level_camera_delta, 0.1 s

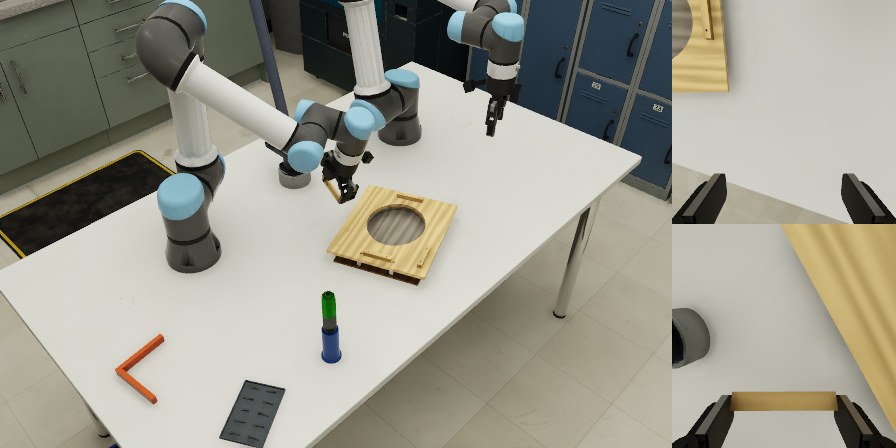R -37 1086 1421, -25 93 27, 52 37 -77, 77. L 405 942 1505, 1 100 -1, 41 1 91, 85. Camera 1202, -2 65 76, 100 3 0

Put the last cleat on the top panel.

R505497481493512514489 L500500500
